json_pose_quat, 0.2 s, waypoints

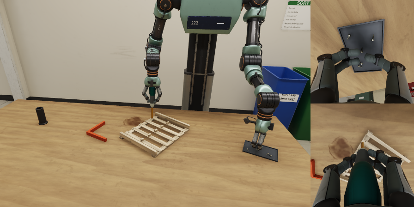R 276 -285 131, 2 -1 -100, -4 100 -1, 21, tips 0 -20 145, 12 20 146, -12 16 146. L 490 256 25, 8 4 -100, -82 56 -4, 9, tips 0 13 130, 12 -13 131, -12 -13 130. Base. Camera 1306 -138 605, -90 -11 -43, -13 99 1
{"right": {"position": [0.276, -0.285, 0.131], "rotation": [0.009, -0.020, 1.000, -0.007], "gripper": 0.021, "thumb": [0.000, -0.020, 0.145], "index": [0.012, 0.020, 0.146], "middle": [-0.012, 0.016, 0.146]}, "left": {"position": [0.490, 0.256, 0.025], "rotation": [0.044, -0.466, 0.884, 0.000], "gripper": 0.009, "thumb": [0.000, 0.013, 0.130], "index": [0.012, -0.013, 0.131], "middle": [-0.012, -0.013, 0.130]}, "base": [0.000, 0.000, 0.000]}

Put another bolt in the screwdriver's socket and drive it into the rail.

{"right": {"position": [0.275, -0.286, 0.126], "rotation": [0.008, -0.020, 1.000, -0.006], "gripper": 0.006, "thumb": [0.000, 0.003, 0.135], "index": [0.012, 0.003, 0.140], "middle": [-0.012, 0.000, 0.139]}, "left": {"position": [0.491, 0.255, 0.024], "rotation": [0.035, -0.373, 0.927, 0.000], "thumb": [0.000, 0.014, 0.130], "index": [0.012, -0.012, 0.131], "middle": [-0.012, -0.012, 0.130]}}
